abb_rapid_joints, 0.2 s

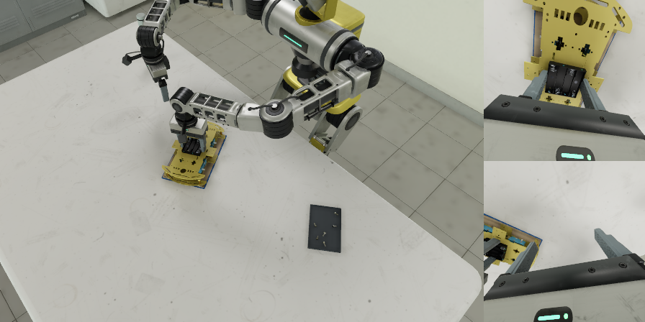R joints 85 64 -84 105 -92 92 -124, 429 -309 898, 0 0 -100, -26 -97 0, 110. L joints 82 -6 -94 61 -95 85 100, 466 -78 820, -2 3 -100, 54 -84 -3, 63. Torso joints 356. Base. Camera 858 651 1822, -38 -46 -80, -76 65 -1
T_ROB_R: MoveAbsJ [85.0,63.9,-84.2,105.0,-91.9,92.0,-124.0], vmax, fine, tool0;
T_ROB_R: g_MoveTo 110.0;
T_ROB_L: MoveAbsJ [81.7,-5.8,-94.5,60.7,-94.9,84.8,100.0], vmax, fine, tool0;
T_ROB_L: g_MoveTo 63.0;
Set_torso [355.9];
Set_base [0.0,0.0,0.0];

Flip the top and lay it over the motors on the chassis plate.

T_ROB_R: MoveAbsJ [85.0,63.9,-84.2,104.9,-91.9,92.0,-124.0], vmax, fine, tool0;
T_ROB_L: MoveAbsJ [81.7,-5.5,-94.6,60.8,-95.1,84.6,99.9], vmax, fine, tool0;
T_ROB_L: g_MoveTo 52.8;
